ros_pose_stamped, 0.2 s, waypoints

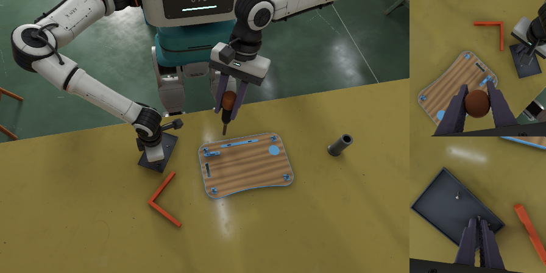R 457 -204 18, 1 -7 -100, 99 12 0, 8. L 457 24 280, 29 -20 -94, -57 -82 0, 34. Base. Camera 806 -93 871, -43 7 -90, 16 99 0
right_pose: {position: {x: 0.4572, y: -0.2040, z: 0.0184}, orientation: {x: 0.665, y: 0.746, z: -0.023, w: 0.025}}
right_gripper: {position: 0.0075}
left_pose: {position: {x: 0.4567, y: 0.0239, z: 0.2797}, orientation: {x: 0.939, y: -0.295, z: 0.170, w: 0.053}}
left_gripper: {position: 0.0344}
base: {forward: 0.0000, left: 0.0000, turn_left: 0.000}

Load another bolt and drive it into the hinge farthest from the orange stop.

right_pose: {position: {x: 0.4571, y: -0.2040, z: 0.0165}, orientation: {x: 0.665, y: 0.746, z: -0.022, w: 0.026}}
right_gripper: {position: 0.0085}
left_pose: {position: {x: 0.4564, y: 0.0239, z: 0.2807}, orientation: {x: 0.939, y: -0.295, z: 0.170, w: 0.053}}
left_gripper: {position: 0.0247}
base: {forward: 0.0000, left: 0.0001, turn_left: 0.000}
